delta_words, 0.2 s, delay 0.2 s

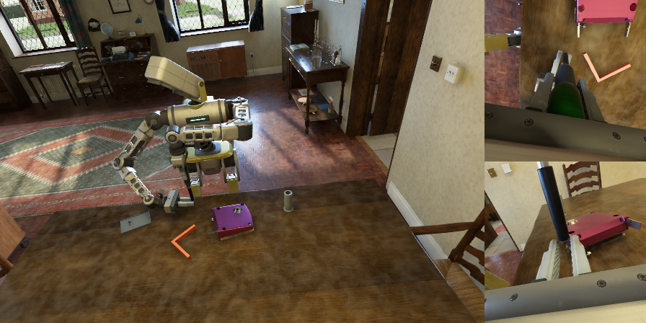R -344 883 975, 100 7 -6, -6 0 -100, 17. L -337 714 974, 1 100 0, 2 0 -100, 34. Base. Camera 987, -6 57 82, 99 11 0

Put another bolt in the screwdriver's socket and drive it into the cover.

R left 14 up 2 away 1 tipaway 0 open 4 L right 3 up 10 near 3 close 10 B500500500
